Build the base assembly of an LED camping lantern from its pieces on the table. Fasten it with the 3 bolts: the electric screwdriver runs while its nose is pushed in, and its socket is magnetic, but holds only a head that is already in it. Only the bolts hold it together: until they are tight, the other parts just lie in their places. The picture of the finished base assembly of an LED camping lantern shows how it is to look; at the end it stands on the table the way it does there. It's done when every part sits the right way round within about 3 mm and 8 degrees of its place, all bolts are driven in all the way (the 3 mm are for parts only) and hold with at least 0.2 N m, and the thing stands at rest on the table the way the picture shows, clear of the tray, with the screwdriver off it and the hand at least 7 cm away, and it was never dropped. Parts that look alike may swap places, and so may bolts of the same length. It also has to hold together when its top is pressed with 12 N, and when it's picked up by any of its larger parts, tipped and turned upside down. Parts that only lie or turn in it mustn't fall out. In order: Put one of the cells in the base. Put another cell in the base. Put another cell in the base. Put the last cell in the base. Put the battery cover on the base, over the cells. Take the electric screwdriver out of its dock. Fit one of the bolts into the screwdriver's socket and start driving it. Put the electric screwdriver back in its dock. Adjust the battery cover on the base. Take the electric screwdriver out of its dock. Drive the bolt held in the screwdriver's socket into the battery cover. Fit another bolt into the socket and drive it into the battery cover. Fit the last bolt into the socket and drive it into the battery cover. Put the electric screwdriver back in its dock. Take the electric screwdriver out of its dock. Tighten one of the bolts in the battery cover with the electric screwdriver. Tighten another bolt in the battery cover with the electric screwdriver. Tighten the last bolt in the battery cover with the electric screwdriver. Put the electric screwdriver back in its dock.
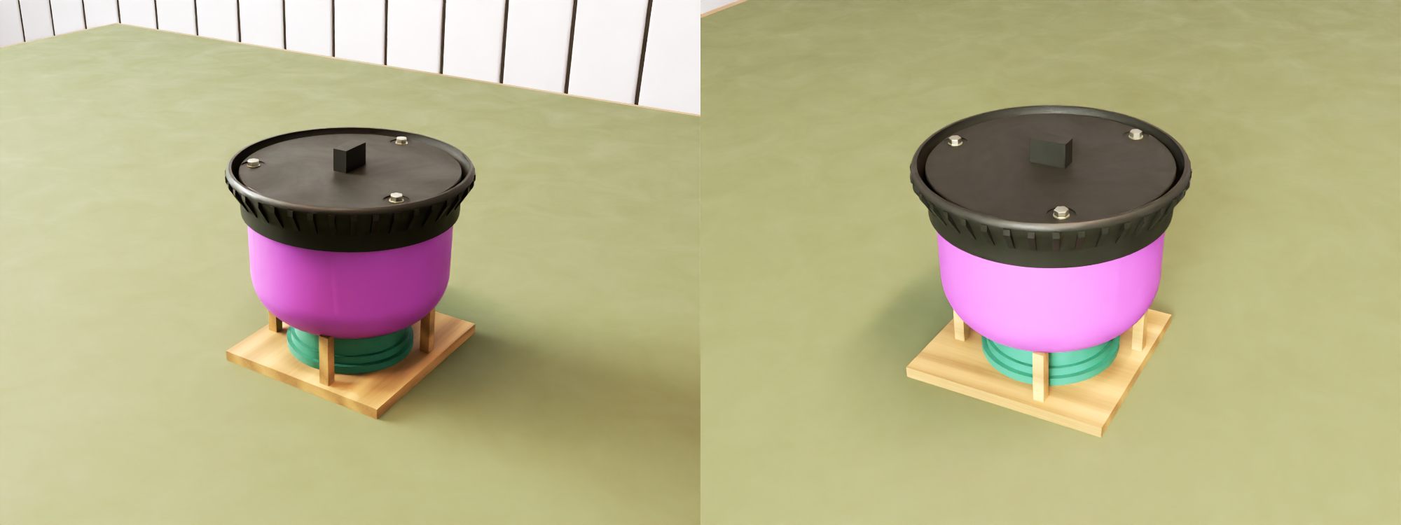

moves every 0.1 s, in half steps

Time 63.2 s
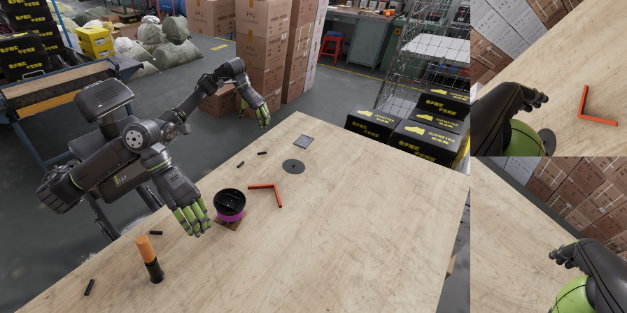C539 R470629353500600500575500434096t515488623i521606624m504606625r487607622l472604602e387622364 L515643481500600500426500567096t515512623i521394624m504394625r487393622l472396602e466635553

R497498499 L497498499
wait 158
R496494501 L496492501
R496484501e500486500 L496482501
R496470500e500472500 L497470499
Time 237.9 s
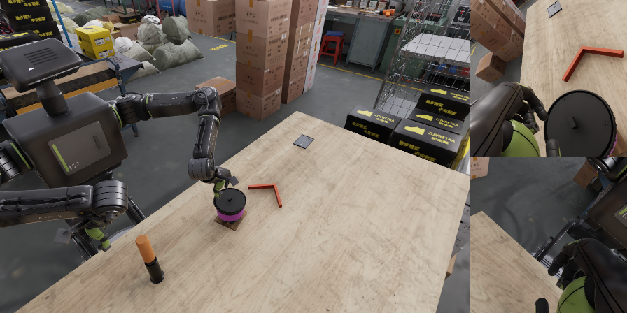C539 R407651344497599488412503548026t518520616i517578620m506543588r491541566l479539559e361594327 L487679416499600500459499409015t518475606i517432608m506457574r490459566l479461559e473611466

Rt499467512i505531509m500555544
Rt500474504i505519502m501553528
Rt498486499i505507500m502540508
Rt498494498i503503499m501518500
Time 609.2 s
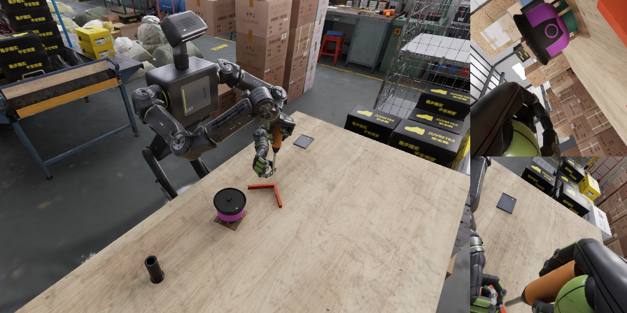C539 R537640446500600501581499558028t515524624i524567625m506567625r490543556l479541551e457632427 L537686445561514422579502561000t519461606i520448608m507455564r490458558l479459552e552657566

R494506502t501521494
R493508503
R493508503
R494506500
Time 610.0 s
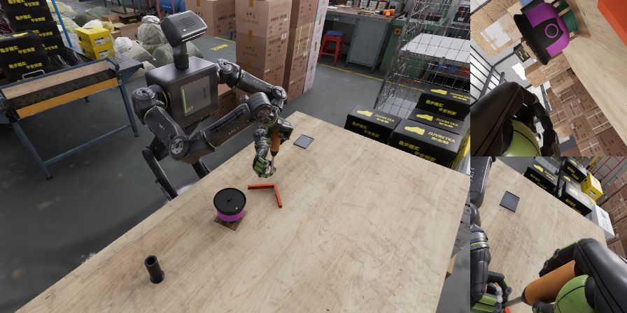C539 R536644446500600501581499559028t515524624i524567625m506567625r490543556l479541551e455636426 L537686445561514422579502561000t519461606i520448608m507455564r490458558l479459552e552657566

R498502501
R496498501
hold
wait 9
R498498501
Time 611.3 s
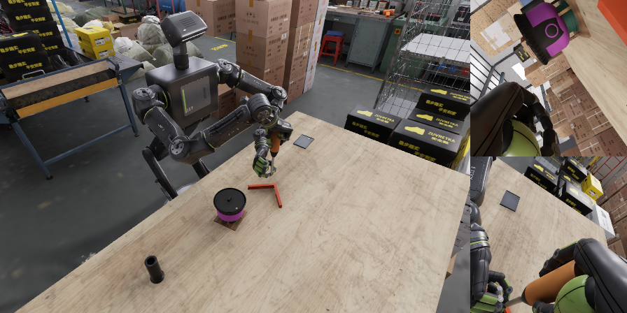C539 R536645446500600501581499559028t515524624i524567625m506567625r490543556l479541551e455636426 L537686445561514422579502561000t519461606i520448608m507455564r490458558l479459552e552657566

R501500502
R501500502
R499500503
R498502501
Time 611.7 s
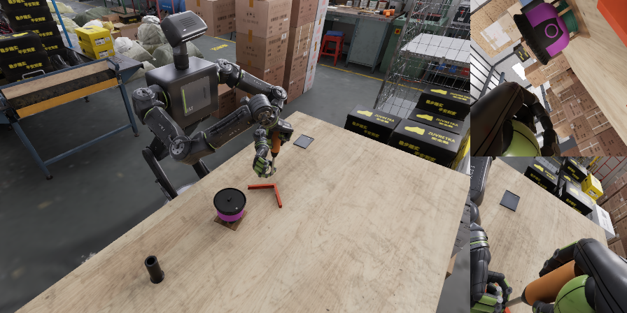C539 R537646447500600501581499559028t515524624i524567625m506567625r490543556l479541551e455636426 L537686445561514422579502561000t519461606i520449608m507455564r490458558l479459552e552657566

R496496501
hold
hold
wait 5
Lt499497499
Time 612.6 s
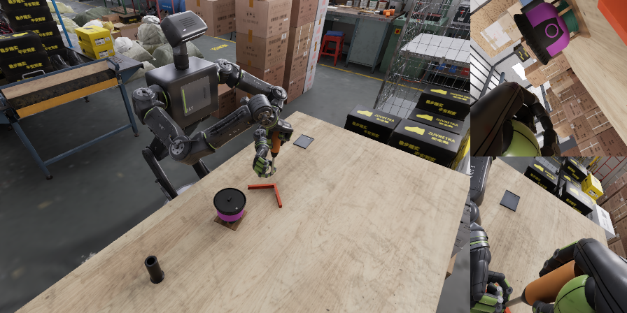C539 R537646447500600501581499559028t515524624i524567625m506567625r490543556l479541551e455637426 L537686445561514422579502561000t519461606i520449608m507455564r490458558l479459552e552657566

hold
hold
hold
Rt503521494
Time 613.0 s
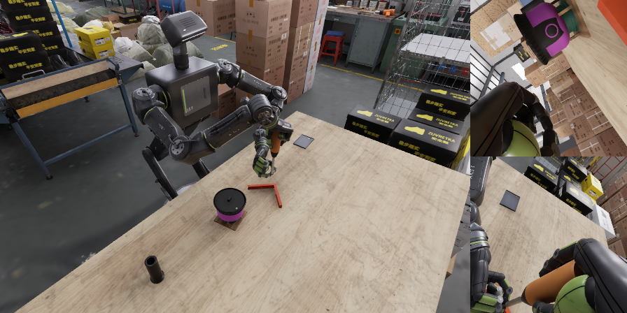C539 R537646447500600501581499559028t515524624i524567625m506567625r490543556l479541551e455637426 L537686445561514422579502561000t518461606i520448608m507455564r490458558l479459552e552657566

hold
hold
hold
R498496501500496500500t502521494
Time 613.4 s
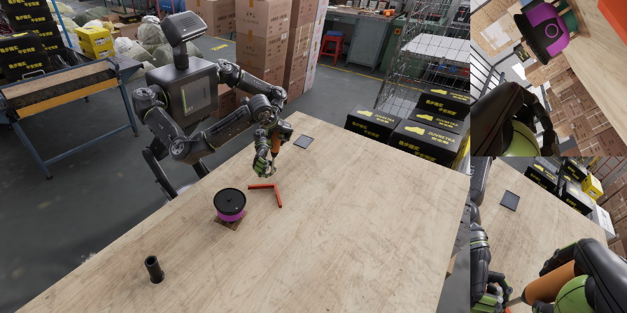C539 R537646447500600501580499559028t515524624i524567625m506567625r490543556l479541551e455637426 L537686445561514422579502561000t518461606i520448608m507455564r490458558l479459552e552657566

R498496501500488500500
R499498503500484500500 Li500504497
R497498503500484500500
R494496502500484500500 Lt500496498
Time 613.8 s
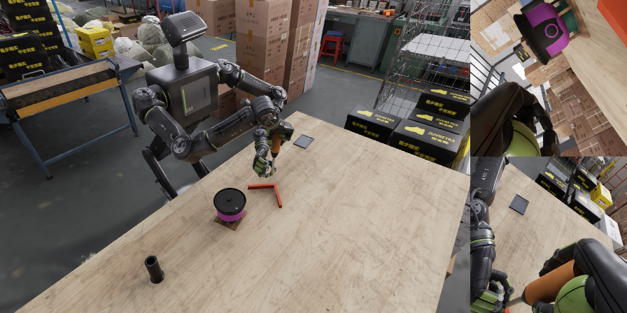C539 R537646447500600501573500568028t515524624i524567625m506567625r490543556l479541551e457636427 L537686445561514422579502561000t518461607i519449607m507455564r490458558l479459552e552657566

R494496502500482500500 Li501504498
R494496500500482500500
R496496500500484500500
R497496497500484500500
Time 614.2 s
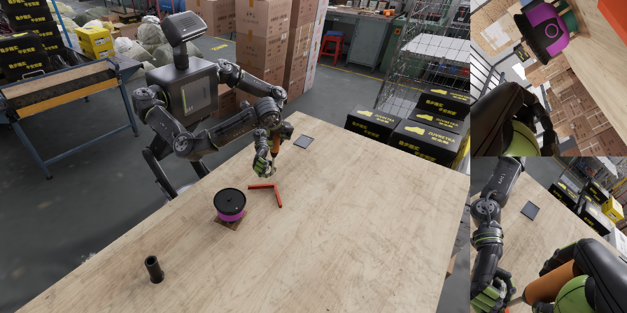C539 R536646447499600501565499576028t515524624i524567625m506567625r490543556l479541551e458634428 L537686445561514422579502561000t518461607i520449608m507455564r490458558l479459552e552657566

R499496498500484500500
R500496500500484500500
R501496502500484500500
R501496504499484498500t501521494
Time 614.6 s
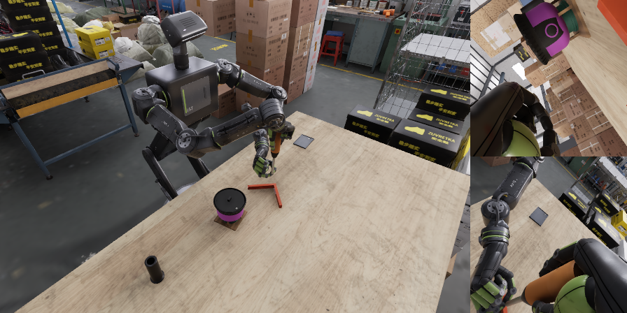C539 R537646446499600501554499584028t515524624i524567625m506567625r490543556l479541551e461632430 L537686445561514422579502561000t518461607i520449608m507455564r490458558l479459552e552657566

R500496506499482498500
R496496506500482500500
R493496505500484500500
R491498504500484500500
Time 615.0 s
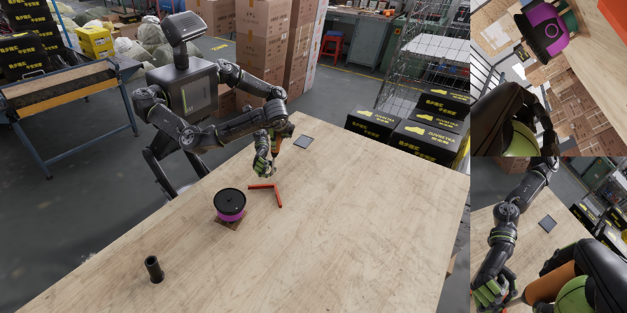C539 R537646447499600501544499590028t515524624i524567625m506567625r490543556l479541551e463630432 L537686445561514422579502561000t518461607i520449608m507455564r490458558l479459552e552657566

R490498502500484500500t502521494
R491498499500484500500
R494496496500484500500
R499496496500498500500
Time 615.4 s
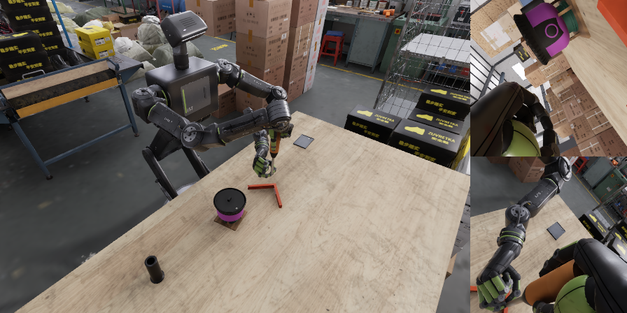C539 R536646447499600501532499595028t514524624i524567625m506567625r490543556l479541551e465629434 L537686445561514422579502561000t518461606i520448608m507455564r490458558l479459552e552657566

R502496499500516500500
R500498500500526500500
R498498501500528500500t503521494
R496498501500528500500
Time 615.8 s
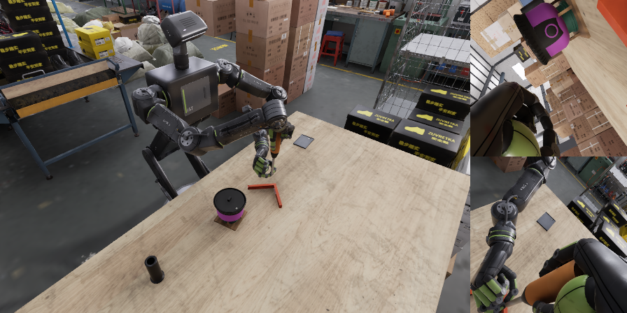C539 R537647447499600501549499587028t515524624i524567625m506567625r490543556l479541551e463631432 L537686445561514422579502561000t518461606i519448608m507455564r490458558l479459552e552657566

R496494501499528498500
R497496499499528498500
R497498499500528500500
R496496501500528500500
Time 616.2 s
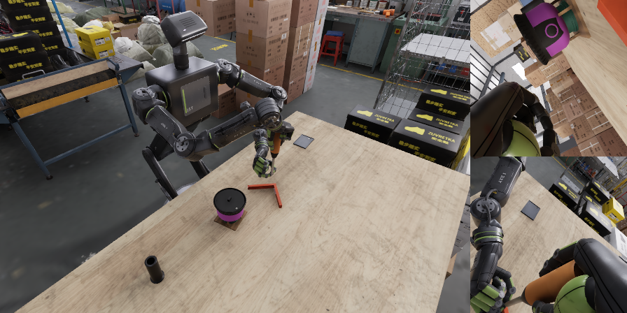C539 R537647446499600501567500575028t515524624i524567625m506567625r490543556l479541551e459635429 L537686445561514422579502561000t518461607i519448608m507455564r490458558l479459552e552657566

R496494501500528500500
R498496501500528500500
R497498499500528500500
R496498500500528500500
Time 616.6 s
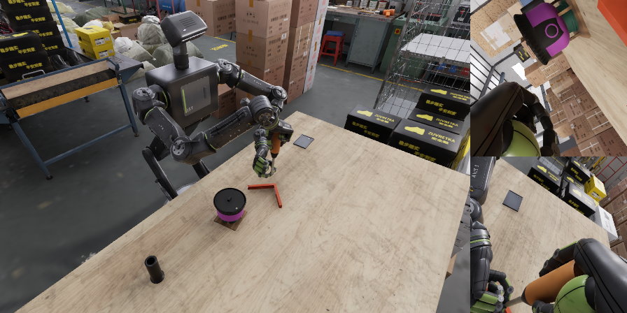C539 R537647446499600501581500559028t515524624i524567625m506567625r490543556l479541551e456637427 L537686445561514422579502561000t518461606i519448608m507455564r490458558l479459552e552657566

R496496501499528498500m500491497
R496496501500526500500
R498498501500526500500
R498498501500528500500t502521494
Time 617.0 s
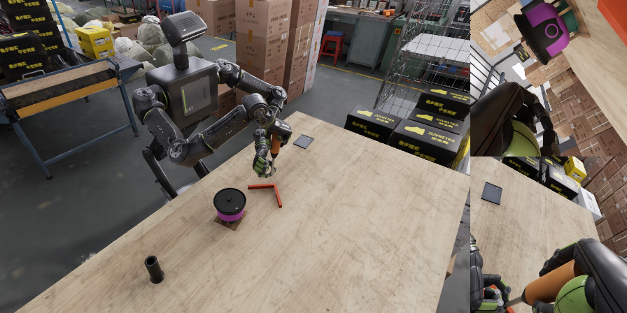C539 R537647446500600501590500543028t515524624i524567625m507567625r490543556l479541551e454639425 L537686445561514422579502561000t518461606i519448608m507455564r490458558l479459552e552657566

R496496501500528500500 L498498501
R496498500500528500500
R497498499500528500500
R498496501500526500500
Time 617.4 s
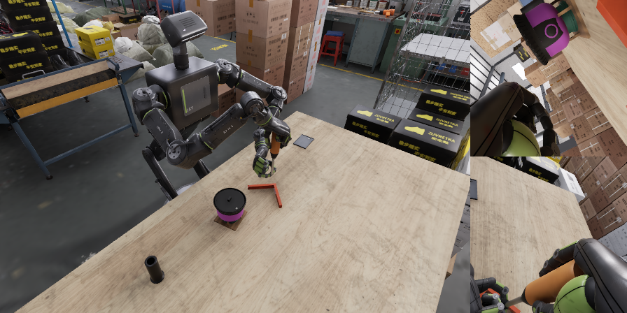C539 R537647446500600501598500521028t515524624i524567625m507567625r490543556l479541551e452640425 L537686445561514422579502561000t518461606i519448608m507455564r490458558l479459552e552657566

R496494501500526500500
R496496501500528500500
R496498501500526500500
R498498501498518501500
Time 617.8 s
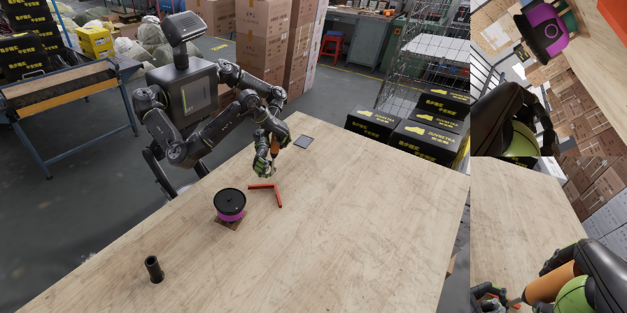C539 R536647446500600501600500502028t515524624i524567625m507567625r490543556l479541551e452640424 L537686445561514422579502561000t518461606i520448608m507455564r490458558l479459552e552657566

hold
hold
hold
R496496501e540568555
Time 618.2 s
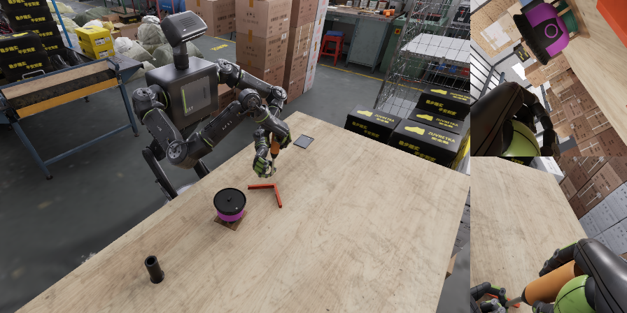C539 R536647446500600500600500500028t515524624i524567625m507567625r490543556l479541551e452640425 L537686445561514422579502561000t518461606i519448608m507455564r490458558l479459552e552657566

hold
R496498501
Re495486491
R496492500
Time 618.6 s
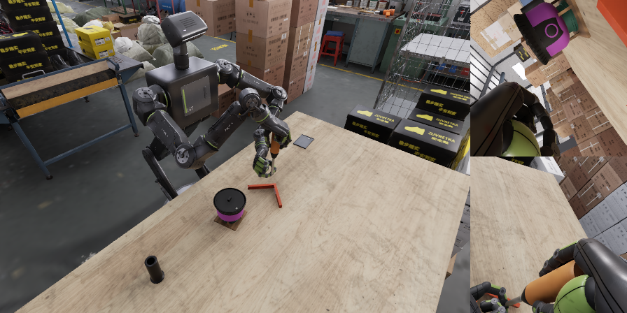C539 R536647446500600501600500500028t515524624i524567625m507567625r490543556l479541551e457648431 L537686445561514422579502561000t518461606i519448608m507455564r490458558l479459552e552657566

R496490501e493484488
R499492503
R500490500e494486489 Lt501497499
R498496501m499490496e500500500 L498498501i501505497
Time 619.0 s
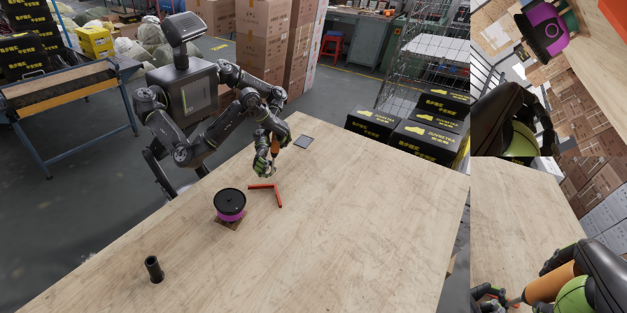C539 R537646446500600501600500500028t515524624i524567625m507567625r490543556l479541551e456645429 L537686445561514422579502561000t518461606i519448608m507455564r490458558l479459552e552657566

hold
hold
Rm500490496
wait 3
Lt500498499i500503498
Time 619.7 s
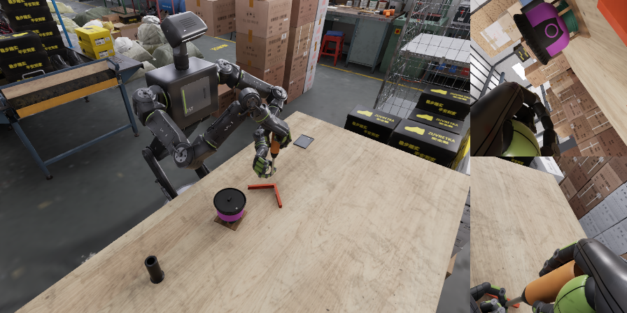C539 R536646446500600501600500500028t515524624i524567625m506567625r490543556l479541551e456646429 L537686445561514422579502561000t518461607i520449608m507455564r490458558l479459552e552657565

Lt500499500i500501500
Lt500502500i500498500
Lt500504500i500496500
Lt500507501i500491500m500500502r500500501l500501501
Lt500503500i499493500m500501505r500501504l500502504
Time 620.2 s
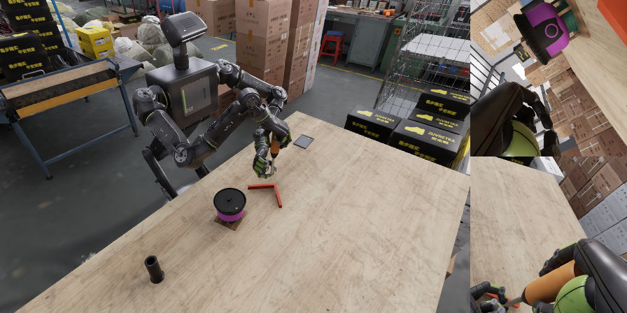C539 R536646446500600501600500500028t515524624i524567625m506567625r490543556l479541551e456646429 L537686445561514422579502561000t518464607i520446608m507455564r490458558l479459552e552657565

Lm500501507l500501503
Lt499499499m499501506r500500504l500501503
Li499500500m499500505r500499503
Lr500500502l500500502
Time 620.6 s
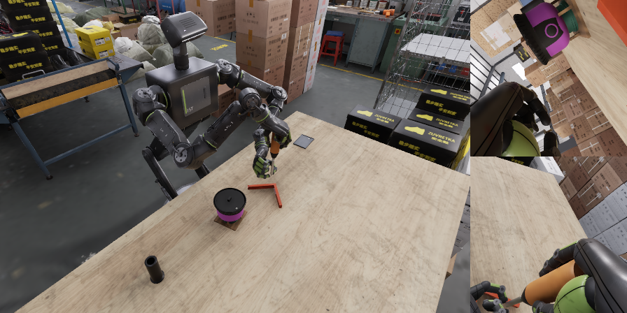C539 R536647446500600501600500500028t515524624i524567625m506567625r490543556l479541551e456646429 L537686445561514422579502561002t518466606i519440608m506456572r490459563l478461556e552657565

Lr500500502
R496492501e496494495 Ll500500502
R496490501 Lr500500502
R498488501e495484491 Lr500501501
